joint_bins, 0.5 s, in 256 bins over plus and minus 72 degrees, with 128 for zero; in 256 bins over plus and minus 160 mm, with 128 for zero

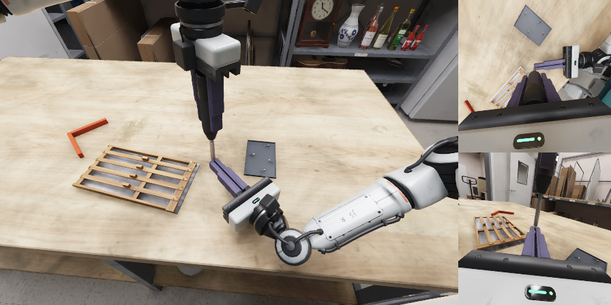R joints 67 37 -124 120 -50 -73 -62, 479 -32 84, 88 47 -4, 47 -88 0, 3. L joints 111 2 -96 67 112 -93 2, 488 -29 229, 0 0 -100, -88 -47 0, 36. Torso joints 291. Base. Camera 148 -13 499, 66 -11 -74, -16 -99 0

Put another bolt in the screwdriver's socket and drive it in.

128 128 128 128 128 128 128 11 127 129 128 130 127 129 129 53 128 128 128 128
